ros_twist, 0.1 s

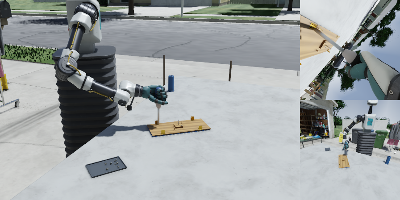R 409 -443 161, 69 -71 -12, 70 70 -11, 0, tips 35 63 103, 20 37 69, 6 35 69, -9 32 64, -22 31 61. Base. Camera 208 -1821 692, 8 93 -35, 100 -9 -1

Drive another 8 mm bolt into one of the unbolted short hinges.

twist: {linear: {x: 0.006, y: -0.011, z: 0.009}, angular: {x: 0.00, y: 0.00, z: 0.00}}
gripper: {position: 0.000}
thumb: {thumb_x: 0.000, thumb_y: 0.000, thumb_z: 0.000}
index: {index_x: 0.000, index_y: 0.000, index_z: 0.000}
middle: {middle_x: 0.000, middle_y: 0.000, middle_z: 0.000}
ring: {ring_x: 0.000, ring_y: 0.000, ring_z: 0.000}
little: {little_x: 0.000, little_y: 0.000, little_z: 0.000}
cmd_vel: {linear: {x: 0.000, y: 0.000}, angular: {z: 0.00}}
